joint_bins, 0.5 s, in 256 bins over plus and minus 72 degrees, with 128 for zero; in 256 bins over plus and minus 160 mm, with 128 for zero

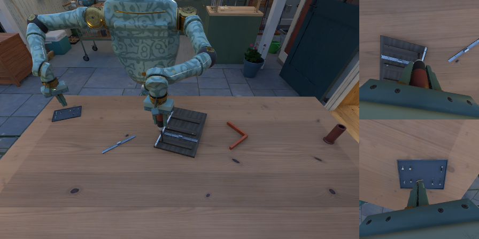R joints 25 88 -46 113 -121 72 -26, 346 -448 62, 3 7 -100, 53 -85 -5, 2. L joints 82 19 -74 71 110 -115 -109, 577 120 152, 1 0 -100, -27 -96 0, 32. Torso joints 308. Base. Camera 1119 200 690, -72 0 -69, 0 100 1

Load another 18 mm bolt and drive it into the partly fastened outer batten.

128 121 133 134 161 108 107 0 128 128 128 128 128 128 128 50 128 128 128 128
